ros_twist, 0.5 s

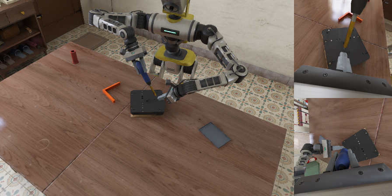R 443 -34 1023, 25 51 -82, 18 -86 -48, 30. L 438 78 861, -1 -73 -68, -100 0 1, 0. Base. Camera 1298 362 1748, -66 -28 -70, -40 92 1

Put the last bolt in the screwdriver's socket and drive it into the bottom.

right_twist: {linear: {x: -0.076, y: 0.031, z: 0.000}, angular: {x: -0.32, y: -0.09, z: 0.22}}
right_gripper: {position: 0.000}
left_twist: {linear: {x: -0.002, y: 0.034, z: -0.001}, angular: {x: 0.02, y: -0.01, z: 0.03}}
left_gripper: {position: 0.000}
cmd_vel: {linear: {x: 0.000, y: 0.000}, angular: {z: 0.000}}
